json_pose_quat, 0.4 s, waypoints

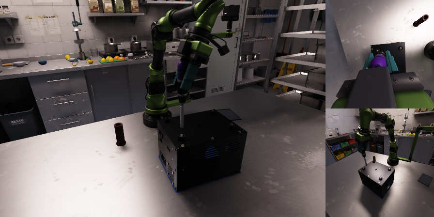R 432 -95 359, 0 -40 -92, -100 4 -1, 34. Camera 886 -369 524, -83 38 -42, 43 90 -3
{"arm": {"position": [0.432, -0.095, 0.359], "rotation": [0.141, 0.678, -0.707, 0.144], "gripper": 0.034}}

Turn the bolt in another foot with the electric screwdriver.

{"arm": {"position": [0.437, -0.098, 0.360], "rotation": [0.141, 0.678, -0.707, 0.145], "gripper": 0.000}}
